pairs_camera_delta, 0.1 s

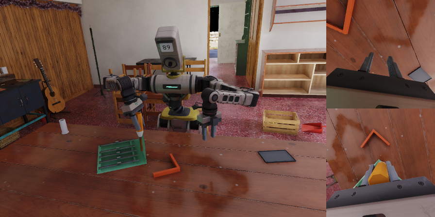R -108 81 968, 31 92 25, -35 36 -87, 33. L 221 135 1001, 6 92 39, 88 -23 42, 40. Base. Camera 1417, -6 -93 -37

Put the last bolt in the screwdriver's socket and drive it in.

R: position x=-30 y=+16 z=+31 rotation rx=+1.0 ry=+6.7 rz=+3.0 grip=-10 | L: position x=+3 y=-1 z=-1 rotation rx=-1.1 ry=+0.4 rz=-0.3 | base forward=+0 left=+0 turn_left=+0.0
